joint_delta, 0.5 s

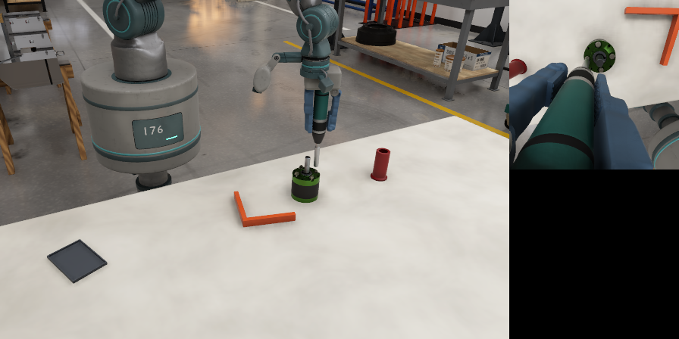R joints -34 37 105 1 36 -116, 480 306 199, 1 2 -100, -51 -86 -2, 35. Torso joints 255. Base. Camera 1274 -270 635, -77 40 -50, 46 89 1

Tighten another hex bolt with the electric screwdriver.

R501481508498502501490
